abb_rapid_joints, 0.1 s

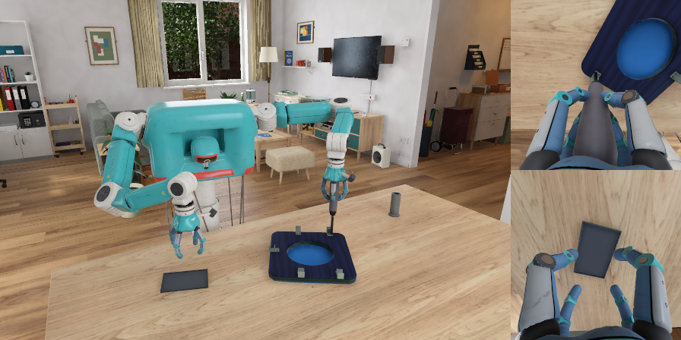R joints 47 21 -38 93 48 -111 95, 455 -129 120, 0 0 -100, 77 -64 0, 69, tips 0 -42 123, 42 0 123, 0 41 123, -41 0 123. L joints 53 89 -62 114 -90 77 3, 382 426 184, -1 0 -100, 82 -57 -1, 22, tips 0 17 122, 18 0 122, 0 -18 122, -17 0 122. Torso joints 476. Base. Camera 1447 -210 703, -91 28 -32, 30 95 -2
T_ROB_R: MoveAbsJ [46.9,21.1,-38.4,92.9,47.8,-111.1,95.0], vmax, fine, tool0;
T_ROB_R: g_MoveTo 69.3;
T_ROB_R: Set_thumb [0.0,-41.6,123.2];
T_ROB_R: Set_index [41.9,0.0,122.8];
T_ROB_R: Set_middle [0.0,41.2,123.1];
T_ROB_R: Set_ring [-41.3,0.0,123.2];
T_ROB_L: MoveAbsJ [53.3,89.3,-62.0,114.3,-89.7,76.8,3.1], vmax, fine, tool0;
T_ROB_L: g_MoveTo 21.6;
T_ROB_L: Set_thumb [0.0,17.3,122.1];
T_ROB_L: Set_index [17.8,0.0,122.2];
T_ROB_L: Set_middle [0.0,-17.7,122.3];
T_ROB_L: Set_ring [-17.2,0.0,122.3];
Set_torso [476.0];
Set_base [0.0,0.0,0.0];

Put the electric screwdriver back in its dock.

T_ROB_R: MoveAbsJ [47.0,21.0,-38.4,92.8,47.8,-111.1,95.0], vmax, fine, tool0;
T_ROB_R: g_MoveTo 69.8;
T_ROB_R: Set_thumb [0.0,-41.2,123.1];
T_ROB_R: Set_index [42.0,0.0,122.7];
T_ROB_R: Set_middle [0.0,41.4,123.1];
T_ROB_R: Set_ring [-41.5,0.0,123.1];
T_ROB_L: MoveAbsJ [53.3,89.4,-62.0,114.1,-89.5,76.9,2.8], vmax, fine, tool0;
T_ROB_L: g_MoveTo 6.7;
T_ROB_L: Set_thumb [1.0,-13.6,98.1];
T_ROB_L: Set_index [-25.2,-2.0,82.2];
T_ROB_L: Set_middle [3.0,25.4,81.4];
T_ROB_L: Set_ring [23.7,-2.0,84.3];
